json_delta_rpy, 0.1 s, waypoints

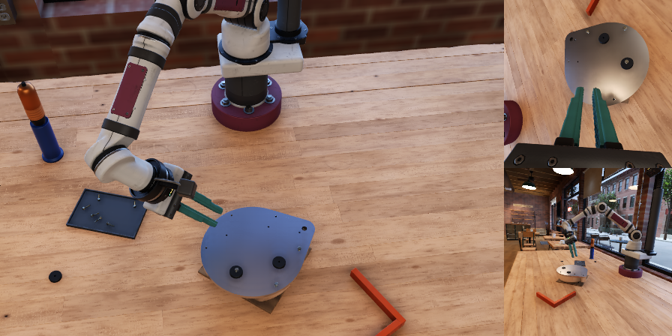R 408 -109 136, -8 59 -80, 75 -49 -43, 14. Camera 985 -111 954, -64 8 -77, 12 99 0

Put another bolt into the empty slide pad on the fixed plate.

{"arm": {"position": {"x": -14.9, "y": -23.9, "z": 4.3}, "rotation": {"roll": -6.7, "pitch": 5.2, "yaw": -6.0}}}
